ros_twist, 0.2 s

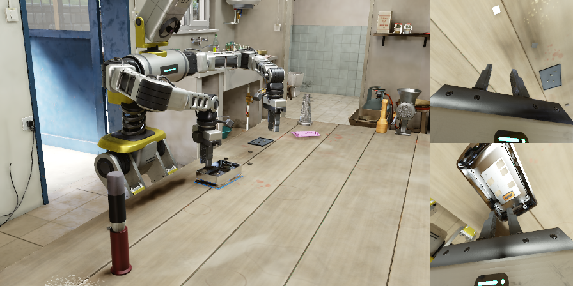R 311 -88 74, -4 2 -100, 88 -48 -4, 24. L 431 259 132, 1 0 -100, -71 70 -1, 40. Base. Camera 967 -1302 553, -44 85 -29, 89 46 1

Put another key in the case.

right_twist: {linear: {x: -0.056, y: -0.218, z: 0.002}, angular: {x: -0.03, y: 0.00, z: -1.02}}
right_gripper: {position: 0.024}
left_twist: {linear: {x: 0.000, y: 0.000, z: 0.000}, angular: {x: 0.00, y: 0.00, z: 0.00}}
left_gripper: {position: 0.040}
cmd_vel: {linear: {x: 0.000, y: 0.000}, angular: {z: 0.00}}
